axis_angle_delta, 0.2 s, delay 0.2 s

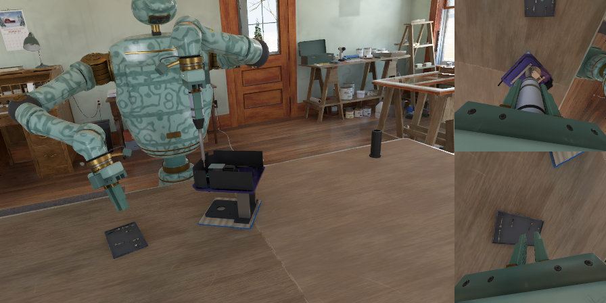R 529 -204 105, 26 25 -93, 68 64 37, 15. L 523 47 340, 1 0 -100, -100 0 -1, 36. Base. Camera 1404 -89 537, -91 22 -34, 27 96 -9

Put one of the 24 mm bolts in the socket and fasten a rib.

right position: 2.8 -1.9 -4.4; rotation: -0.28 0.53 -0.80 27.9
left position: 0.0 0.0 -1.0; gripper: 2.6
base: 0.0 0.0 0.0
